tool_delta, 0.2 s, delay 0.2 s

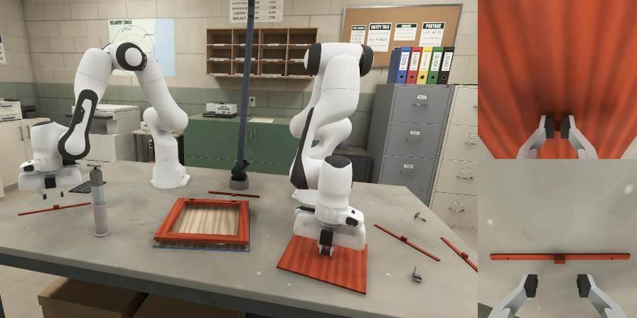R -717 434 1013, 0 100 0, 87 0 49, 48. L 276 469 731, 0 100 0, 91 0 -42, 7. Camera 494, 1 25 97, 100 -3 0

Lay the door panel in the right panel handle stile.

L500500467500500500493
